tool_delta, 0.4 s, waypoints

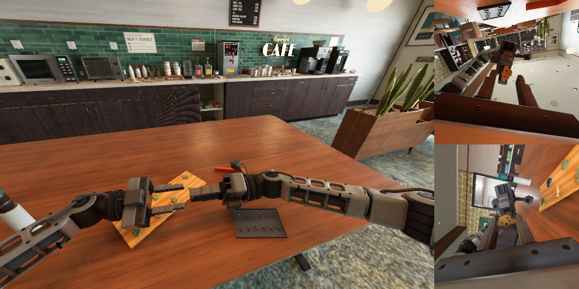R -57 308 267, -98 0 -18, -7 91 41, 35. L -95 308 263, 98 0 19, -17 -41 90, 38. Base. Head -10 31. Camera 458, 0 51 86, 100 0 0

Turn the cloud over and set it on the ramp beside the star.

R500500500500500500466 L498499520499500501500 B500500500
